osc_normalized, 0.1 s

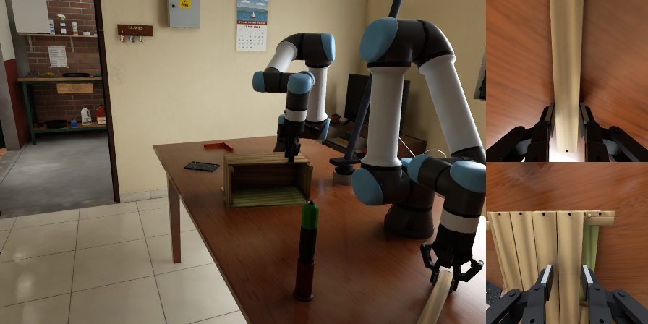R 336 88 182, -5 -21 -98, 20 96 -22, 38. L 222 688 27, 0 -1 -100, 48 -88 0, 30. Camera 963 1176 561, -36 -88 -31, -93 37 2

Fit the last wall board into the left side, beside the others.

[0.000, 0.001, 0.022, 0.000, 0.000, 0.000, 0.12, 0.007, -0.006, 0.058, 0.000, 0.000, 0.000, 0.51]
